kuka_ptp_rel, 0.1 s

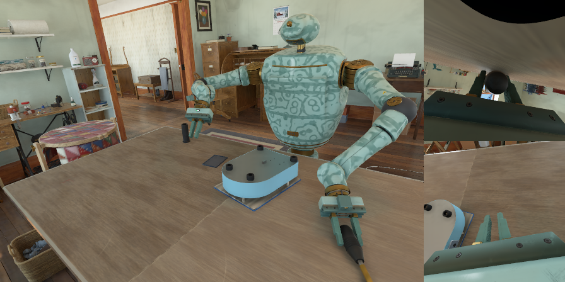R joints 81 62 -73 114 70 -67 -118, 601 -257 181, 68 19 -71, 27 -96 0, 15. L joints 87 38 -116 74 31 -69 -44, 694 375 16, 75 44 -49, -51 86 0, 37. Torso joints 252. Base. Camera 1301 439 535, -71 -61 -37, -63 78 -8

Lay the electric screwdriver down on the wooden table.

L: PTP_REL {A1 -0.05, A2 -0.06, A3 0.02, A4 -0.10, A5 0.06, A6 0.02, A7 -0.04}
L: GRIP(27.1)
